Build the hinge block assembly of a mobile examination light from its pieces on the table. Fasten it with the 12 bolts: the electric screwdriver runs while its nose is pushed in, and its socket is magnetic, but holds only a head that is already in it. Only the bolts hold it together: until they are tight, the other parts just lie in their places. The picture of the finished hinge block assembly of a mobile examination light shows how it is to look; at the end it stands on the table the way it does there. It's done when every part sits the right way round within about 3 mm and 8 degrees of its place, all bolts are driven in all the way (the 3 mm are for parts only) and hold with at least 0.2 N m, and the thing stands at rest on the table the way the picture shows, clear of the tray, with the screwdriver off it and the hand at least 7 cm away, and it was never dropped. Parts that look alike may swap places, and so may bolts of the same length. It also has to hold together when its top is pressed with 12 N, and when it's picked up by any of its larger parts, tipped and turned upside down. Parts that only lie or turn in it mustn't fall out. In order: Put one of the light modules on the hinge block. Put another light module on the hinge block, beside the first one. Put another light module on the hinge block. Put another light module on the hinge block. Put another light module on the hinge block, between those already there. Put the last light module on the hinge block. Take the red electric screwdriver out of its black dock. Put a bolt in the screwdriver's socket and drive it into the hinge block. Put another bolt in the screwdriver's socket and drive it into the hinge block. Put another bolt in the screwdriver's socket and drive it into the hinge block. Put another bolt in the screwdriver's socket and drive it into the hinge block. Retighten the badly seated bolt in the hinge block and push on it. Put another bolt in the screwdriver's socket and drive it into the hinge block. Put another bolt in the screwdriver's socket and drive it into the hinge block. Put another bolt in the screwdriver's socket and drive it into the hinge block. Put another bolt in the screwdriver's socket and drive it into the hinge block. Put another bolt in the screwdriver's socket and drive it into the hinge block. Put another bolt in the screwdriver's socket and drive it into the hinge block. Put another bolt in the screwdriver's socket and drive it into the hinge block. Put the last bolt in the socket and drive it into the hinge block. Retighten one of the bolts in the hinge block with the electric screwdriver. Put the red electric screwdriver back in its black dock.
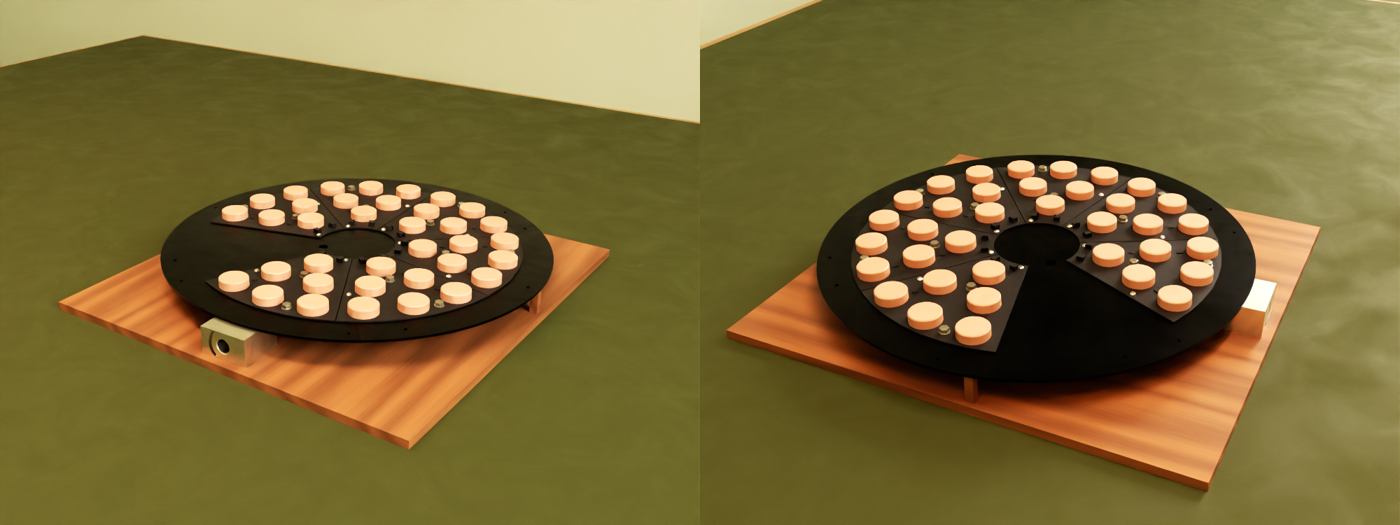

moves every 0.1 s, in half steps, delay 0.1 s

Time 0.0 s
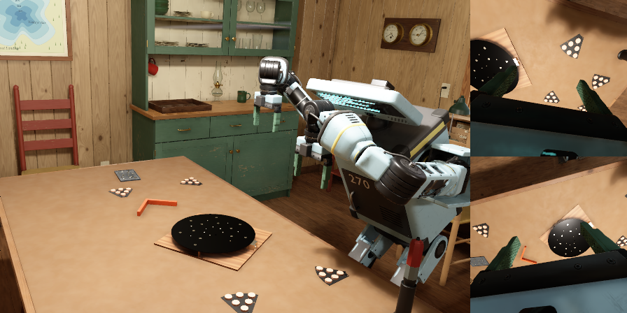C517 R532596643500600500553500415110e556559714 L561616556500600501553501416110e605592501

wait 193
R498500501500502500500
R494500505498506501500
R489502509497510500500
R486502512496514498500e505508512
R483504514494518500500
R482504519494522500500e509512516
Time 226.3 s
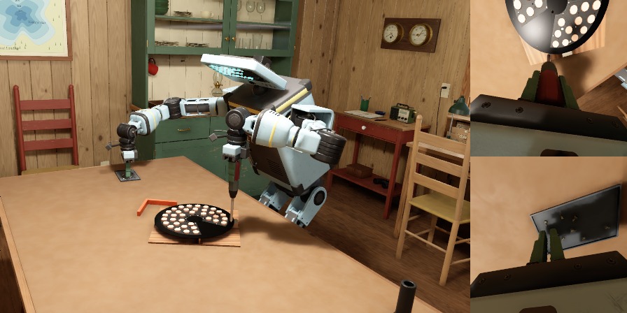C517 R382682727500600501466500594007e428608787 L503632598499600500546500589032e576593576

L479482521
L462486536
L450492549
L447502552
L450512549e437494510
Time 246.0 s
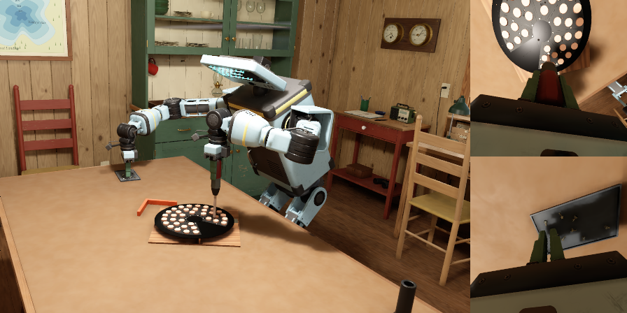C517 R382682727500600501466500594007e427609787 L488638613500600500546500589032e555595578

L498500501
L498502504
L500502506
L501504504
hold
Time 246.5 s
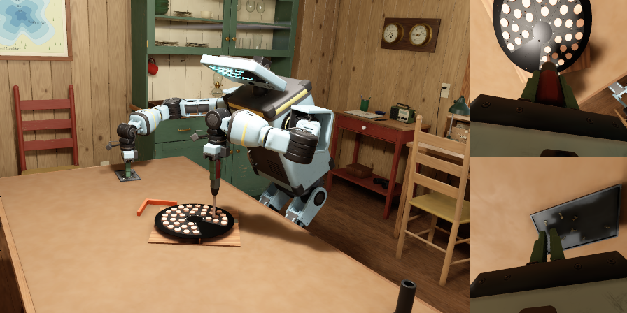C517 R382682727500600501466500594007e427609787 L487638613500600499546501589032e555595578

hold
hold
hold
hold
hold
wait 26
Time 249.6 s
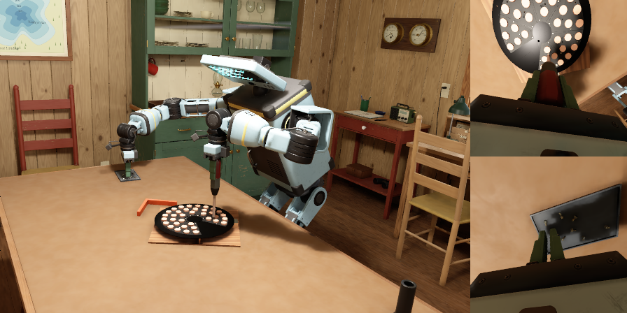C517 R382682727500600501466500594007e427609787 L487638613500600500546500589032e555595578

hold
hold
hold
hold
hold
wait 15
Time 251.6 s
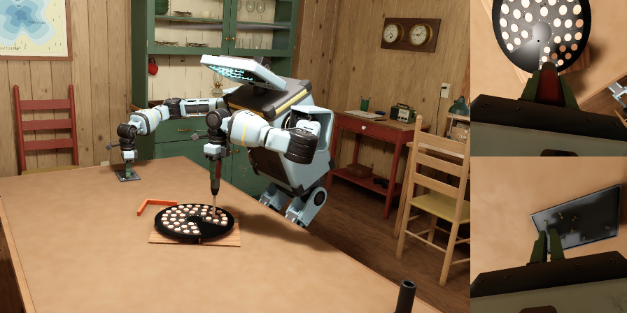C517 R382682727500600501466500594007e427609787 L487638613500600500546500589032e555595578

hold
hold
hold
hold
hold
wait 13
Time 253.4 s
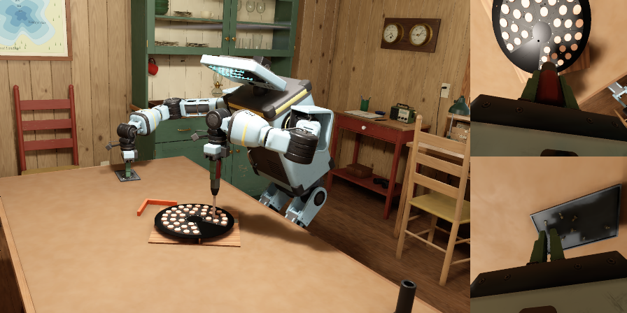C517 R382682727500600501466500594007e427609787 L487638613500600500546500589032e555595578

hold
hold
hold
hold
hold
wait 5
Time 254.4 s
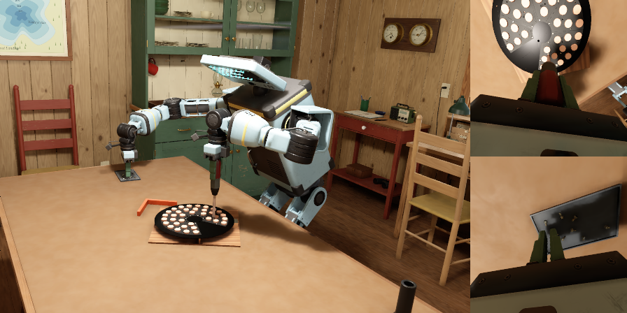C517 R382682727500600501466500594007e427609787 L487638613500600500546500589032e555595578

hold
hold
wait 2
L500500500
L500496500
L500490500
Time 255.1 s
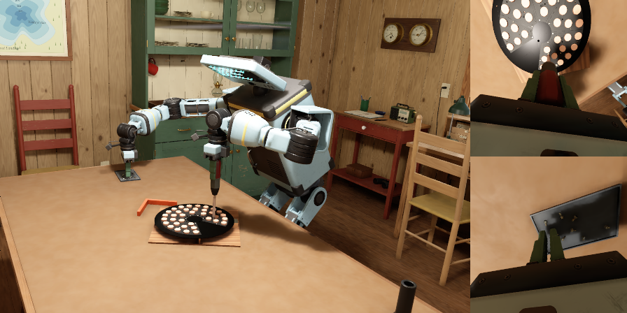C517 R382682727500600501466500594007e427609787 L487638613500600500546500589032e555595578

L500482500e498486501
L498474501
L495474510
L487478522
L481486533
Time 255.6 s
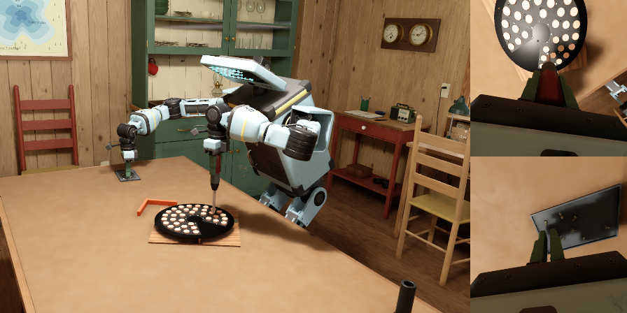C517 R382682727500600501466500594007e427609787 L486633616500600500546500589032e552592579

L474494546
L474502549
L479512540
L487516525
L495516512
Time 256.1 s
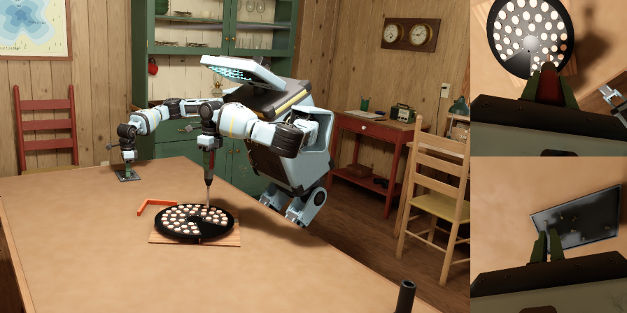C517 R382682727500600501466500594007e427609787 L480634626500600500546500589032e542592583

L500510506
L500504500
hold
L500498500
hold
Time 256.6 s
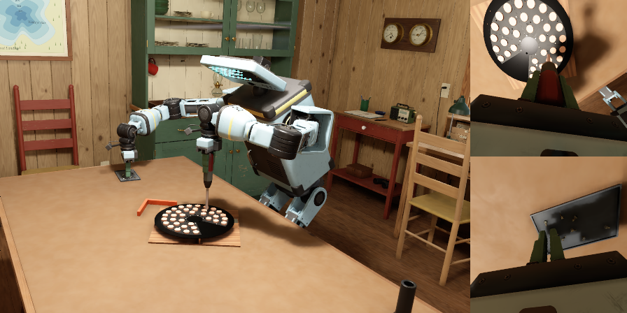C517 R382682727500600501466500594007e427609787 L480636627500600500546500589032e542593583

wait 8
L500500500
L500502500
L500504500
L500506500
L500508500
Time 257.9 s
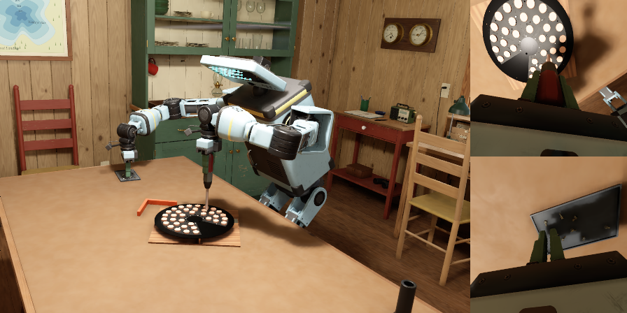C517 R382682727500600501466500594007e427609787 L480637627500600500546500589032e542593583

L500508500
L500506500
L500506500
L500506500
L500504500e503496500
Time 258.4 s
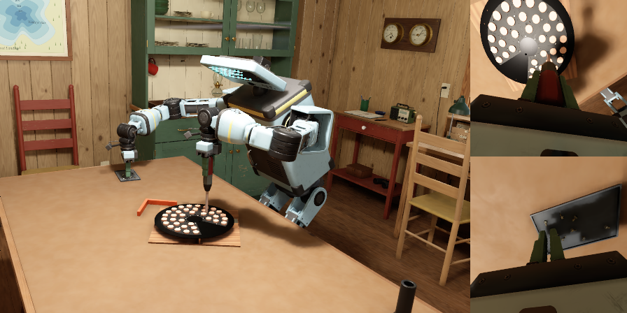C517 R382682727500600501466500594007e427609787 L480640627500600500546500589032e542595583

L500498500
hold
hold
hold
hold
hold
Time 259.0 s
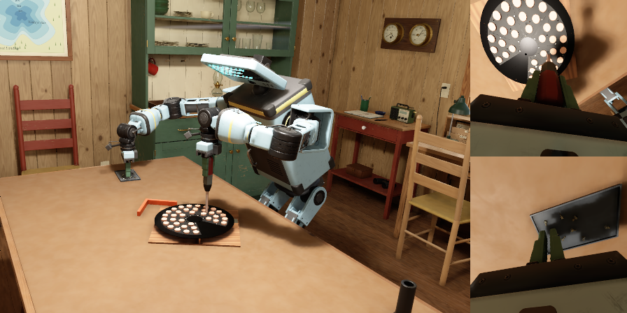C517 R382682727500600501466500594007e428608786 L480640627500600500546500589032e542594583

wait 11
R500502500
R496504498500498500500 L500500500
R495508497 L500504500
R495512497498498501500 L500508500
R496512495498498501500 L500510500
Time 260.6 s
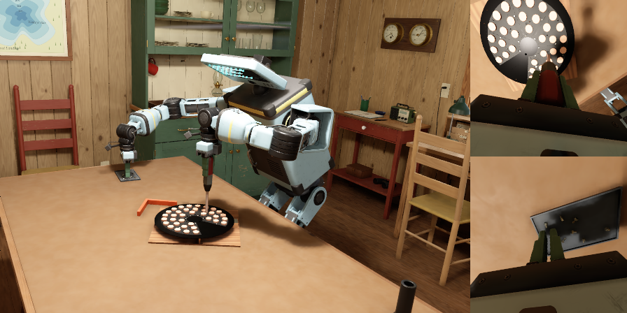C517 R382683727500600500465500594007e427609785 L480640627500600500546500589032e542594583

R497510497 L500510500
R499510498 L500510500
R500508500
R500504500
L500508500
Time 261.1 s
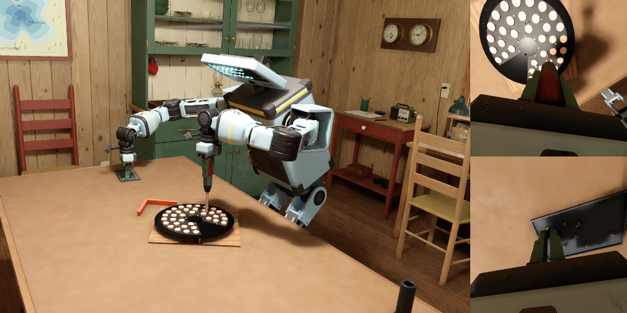C517 R381686726500600500464500593007e427610785 L480641627500600500546500589032e542594583

R500502500500500500503
R500502500500500500503
R500502500502500499496
hold
R498502501500500500500
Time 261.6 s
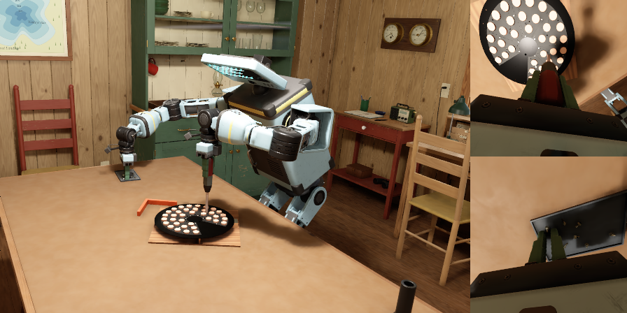C517 R381686726500600500464500593003e427610784 L480641627500600500546500589032e542594583

hold
L500508500
hold
hold
hold
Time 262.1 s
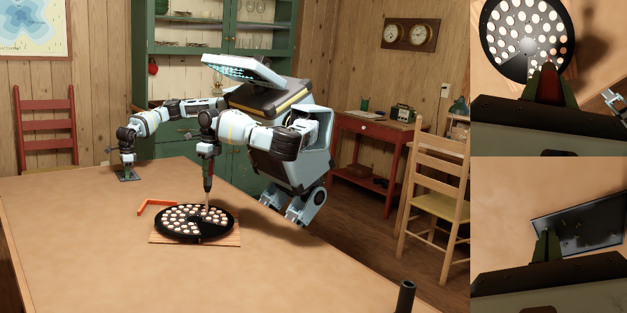C517 R381686726500600500464500593003e427610785 L480641627500600500546500589032e542595583

R500502500500500500495 L500508500
hold
hold
hold
hold
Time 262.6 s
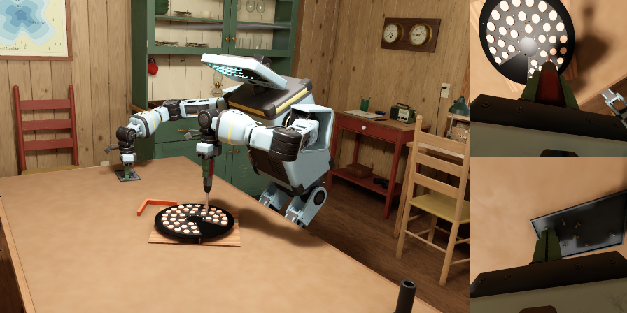C517 R381686727500600500465500593002e427610785 L480641627500600500546500589032e542595583

hold
L499508498
hold
R499498498
R499486498 L500508500
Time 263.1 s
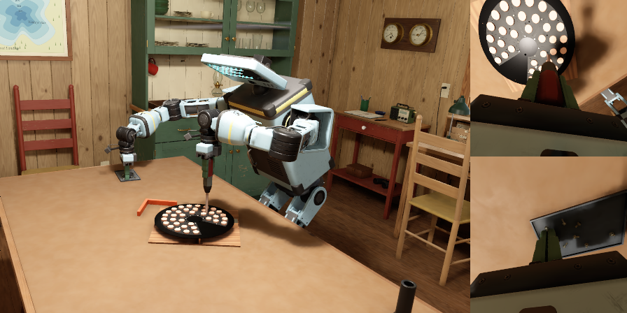C517 R381686727500600500464500593002e427610785 L480641627500600500546500589032e542595583

R499476498
R499472498 L502508499
R499478498
R500490500 L500508500
hold
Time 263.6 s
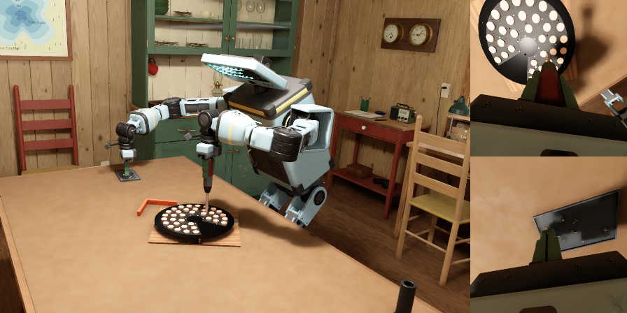C517 R381680726500600500464500593002e427608786 L480641627500600500546500589032e543595583

hold
hold
hold
hold
hold
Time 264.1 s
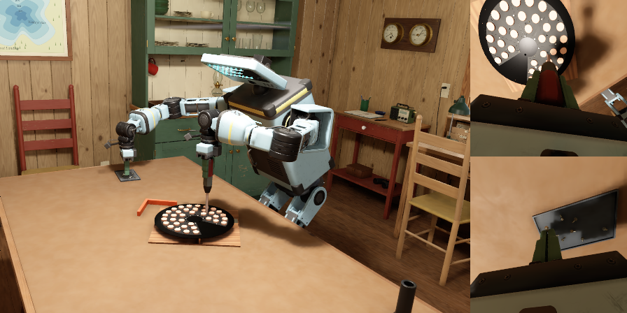C517 R381680727500600500464500593002e427608786 L480641627500600500546500589032e542595583

hold
hold
hold
hold
hold
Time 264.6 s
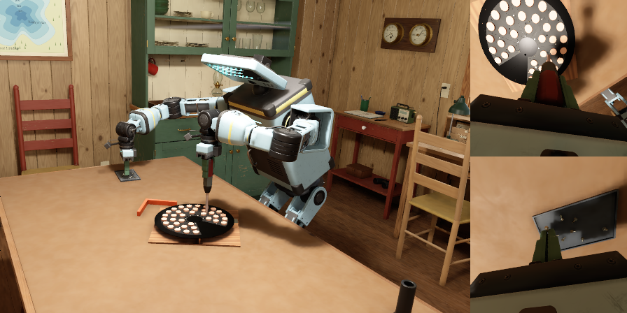C517 R381680726500600500464500593002e427608786 L480641627500600500546500589032e542595583

hold
L502518499
L502512499
hold
hold
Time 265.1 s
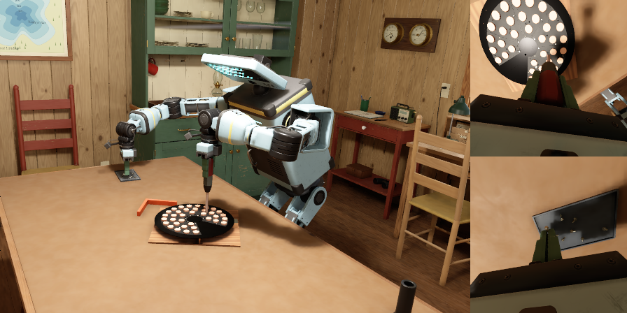C517 R381680727500600500464500593002e427608786 L480641627500600500546500589032e543595583

hold
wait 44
L499510498
L499506498
L500502500
L502500499
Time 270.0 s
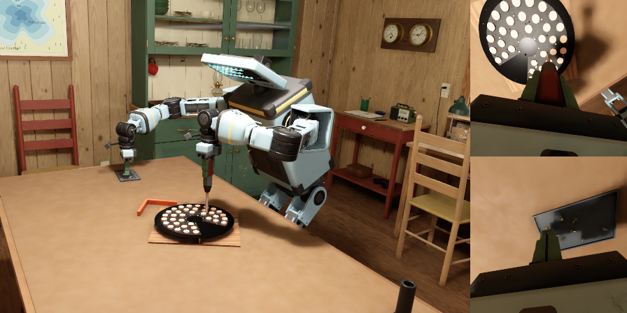C517 R381680726500600500464500593002e427608786 L480641627500600500546500589032e542594583

hold
hold
L500504500
hold
hold
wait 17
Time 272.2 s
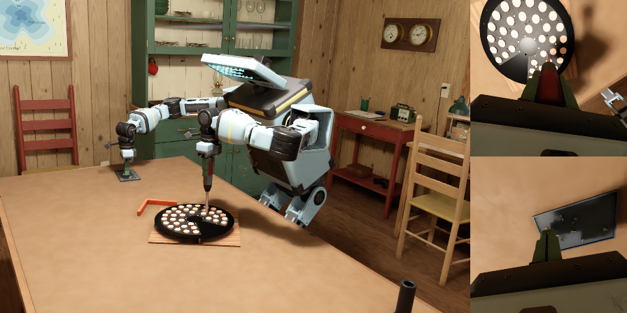C517 R381680726500600500464500593002e427608786 L480640627500600500546500589032e542594583

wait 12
L502500499
L502498499
L500498500
L500496500
hold
hold
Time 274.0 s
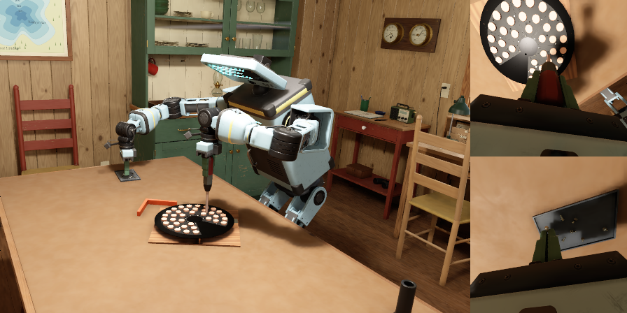C517 R381680726500600500464500593002e427608786 L480640627500600500546500589032e543594583

hold
hold
hold
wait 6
L500498500
L500502500
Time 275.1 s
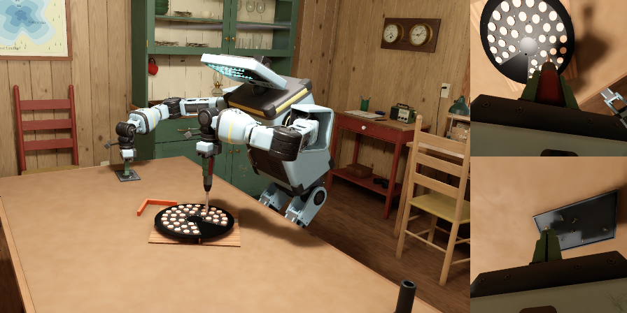C517 R381680726500600500464500593002e427608786 L480640627500600500546500589032e543594583

L500506500
L500510500
L500510500
L500510500
hold
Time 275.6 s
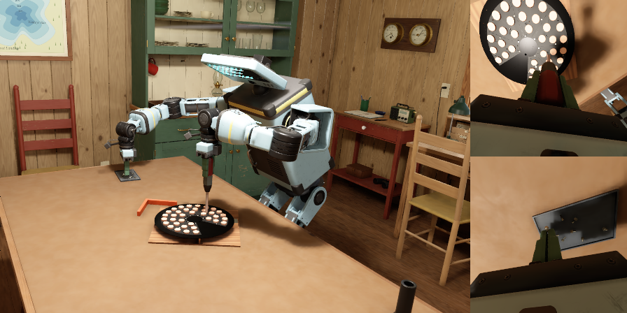C517 R381680726500600500464500593002e427608786 L480640627500600500546500589032e542595583

hold
hold
L500508500
hold
hold
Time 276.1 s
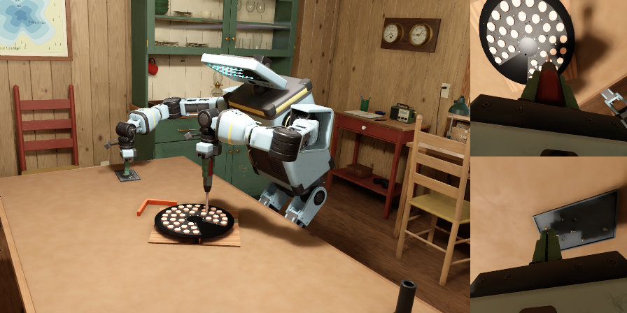C517 R381680726500600500464500593002e427608786 L480641627500600500546500589032e542595583

hold
L502508499
hold
L500508500
L500508500
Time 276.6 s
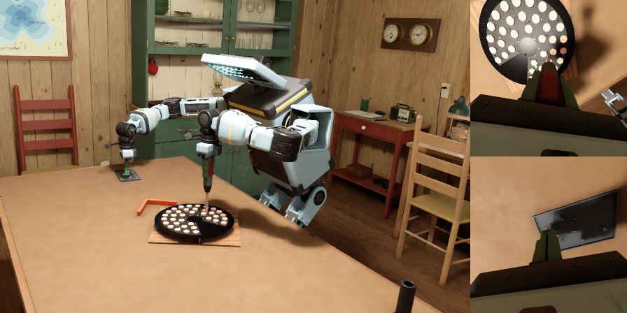C517 R381680726500600500464500593002e427608786 L480641627500600500546500589032e542595583

hold
hold
L500510500
hold
hold
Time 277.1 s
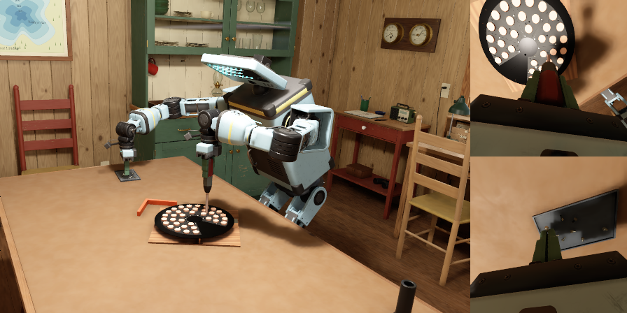C517 R381680726500600500464500593002e427608786 L480641627500600500546500589032e542595583

hold
hold
hold
hold
hold
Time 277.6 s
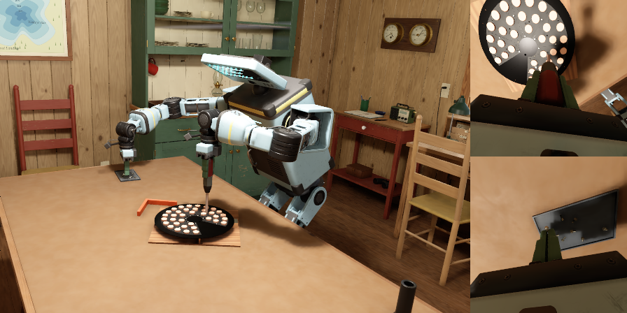C517 R381680726500600500464500593002e427608786 L480641627500600500546500589032e542595583

hold
hold
hold
hold
hold
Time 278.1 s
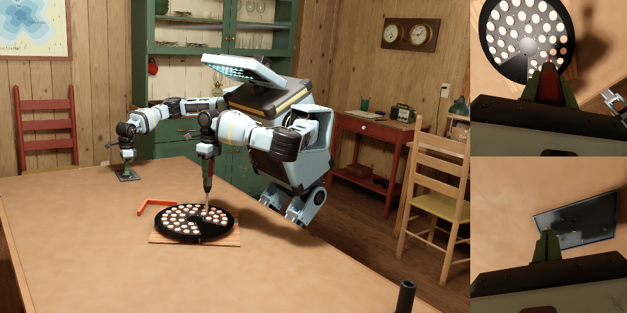C517 R381680726500600500464500593002e427608786 L480641627500600500546500589032e542595583

hold
L502508499
hold
hold
L500508500
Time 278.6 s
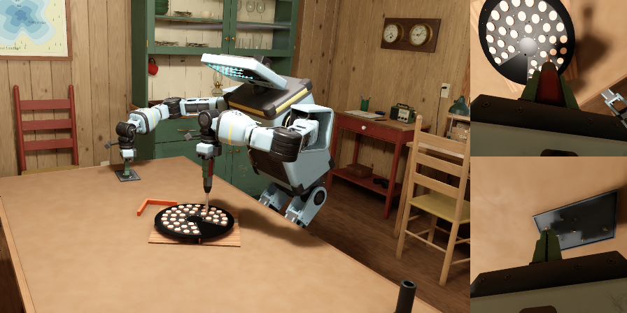C517 R381680726500600500464500593002e427608786 L480641627500600500546500589032e543595583

hold
hold
hold
hold
hold
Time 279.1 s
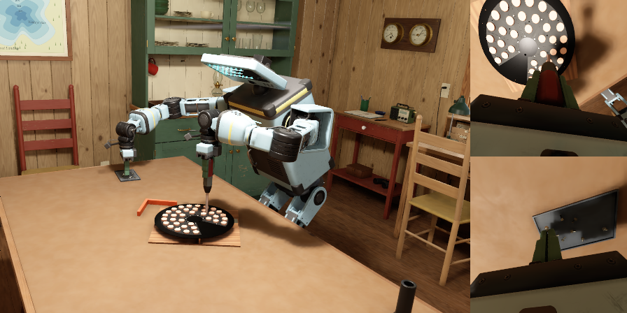C517 R381680726500600500464500593002e427608786 L480641627500600500546500589032e543595583

hold
hold
hold
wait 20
R499496498
R499488498 L500506497
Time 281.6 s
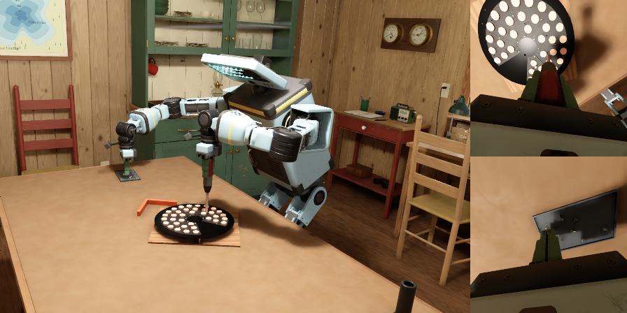C517 R381680727500600500464500593002e427608786 L480641627500600500546500589032e543595583

R506478495499494498500 L500502497
R518470484495486494500 L500496497
R534468473488478489500 L502492499
R554472458483466486500 L502486499
R569478448477454483500 L500472500
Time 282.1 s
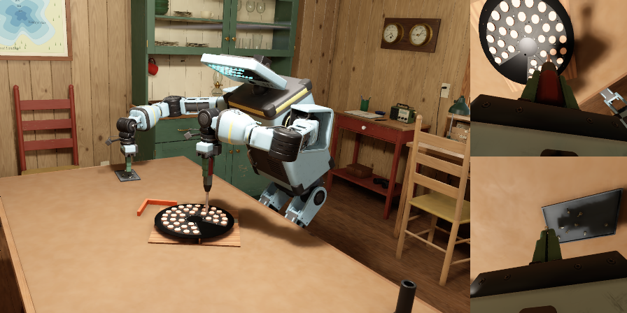C517 R387673722506600494453508588002e428606788 L480640627500600500546500589032e543594583

R581486437470448481500 L498456507498496501500
R584492435466446482500 L497450518501490502500
R587492432463446485500e502516496 L492446533505482503500
R587490432458446486500 L487440546508474506500
R587490435455448488500 L484436561509466508500
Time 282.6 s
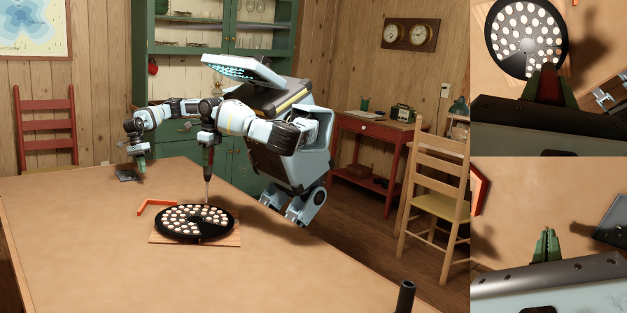C517 R409669704528592473421538547002e428610787 L479628632498600502537499593032e539588585

R587492435454450493500 L482436571509460508500
R585490434451452495500 L481438572511460506500e467458526
R585490434449456497500e505536488 L483452563511466506500
R585488436448458498500 L485472550510472505500
R582486436445460500500 L489492536508480503500
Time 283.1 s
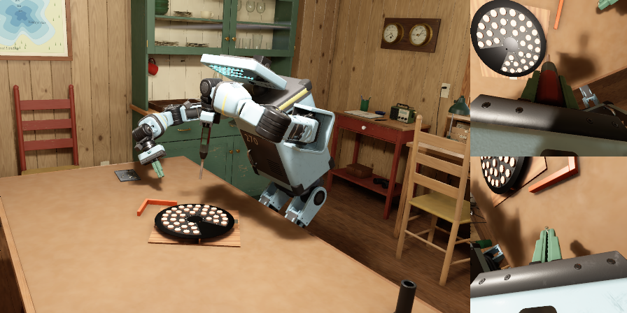C517 R433667686550573453414550487002e429620784 L474613650489599509504491600032e531579591

R584490438443464502500 L492512521504490502500
R584488438440468504500 L492518509501496502500
R584488438439470506500 L497516503
R579488442441474506500 L500510500
R570488449447480506500
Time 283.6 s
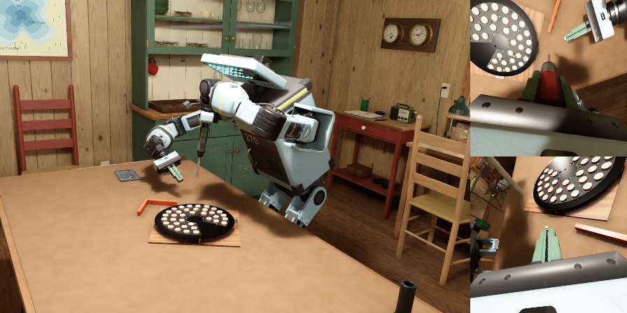C517 R455663668565545439425524438002e435636777 L472616654487599511496489599032e529580592

R557490458457486506500e520542474
R537492473470492505500
R521496484481496503500
R508498493
hold
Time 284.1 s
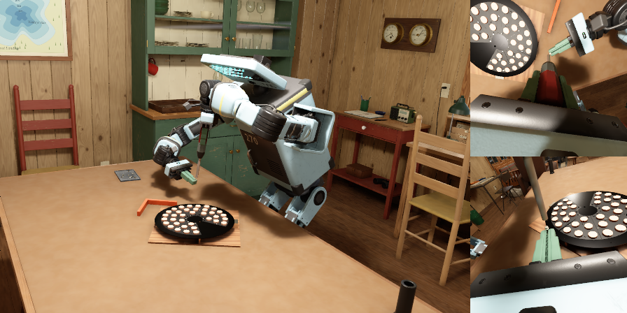C517 R467661660570528434432500427002e439644772 L472616654487599511496489599032e529581592

hold
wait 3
L501500502
L500502503
L498504501
L498506501
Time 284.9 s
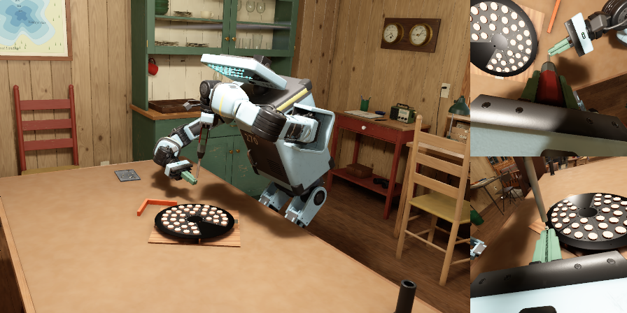C517 R467661660570529434432500427002e438644772 L472617654487599511496489599032e529581592

L498506501
L498504501
L501504502
L501504502
L500498500
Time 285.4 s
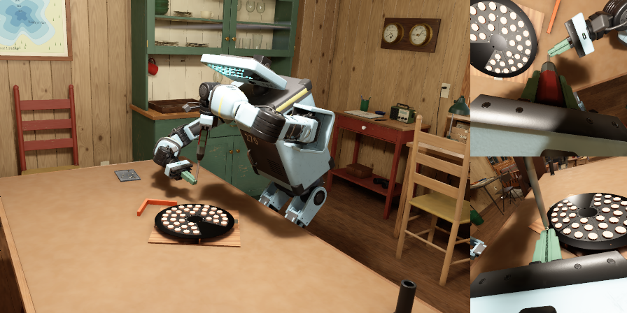C517 R466661660570529434432500427002e438644772 L472619655487599511496489599032e528582592

hold
hold
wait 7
L500500500503500500500
hold
R500498500 L498500501
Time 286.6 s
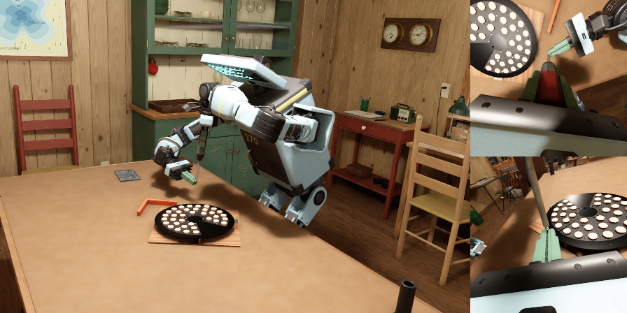C517 R467661660570529434432500427002e438644772 L472619654487598512496488599032e529582592

L497500503
L495500504
L495500504500506500500
L498500504497522503500
L500500503495538504500
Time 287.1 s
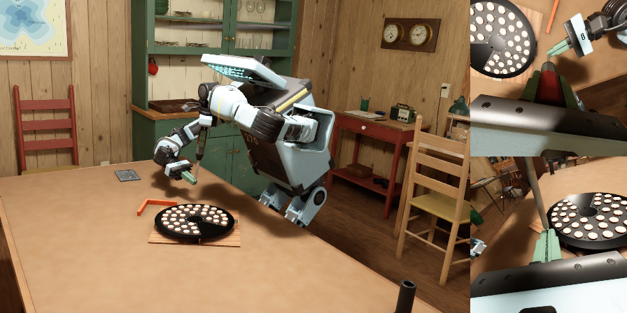C517 R466661660570529434432500427002e438644772 L471619655488599512500488599032e527582593

L501500502495552507500
L500502500494562508500
L500502500492566509500
L501502502491566508500
L501502502492566507500
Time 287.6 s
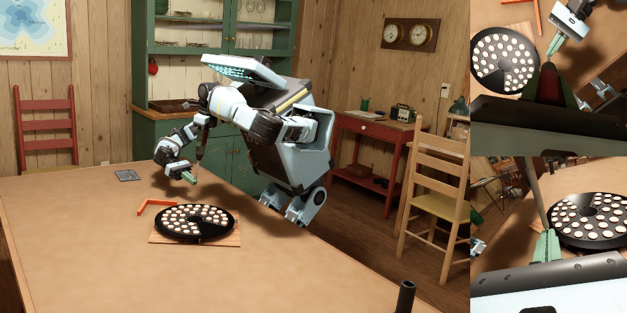C517 R466661660570529434432500427002e438644772 L471619655487599512552497585032e527585593

L502502499492566507500
L502502499492558507500e502504499
L502500499494546505500
L500500500497526503500
hold
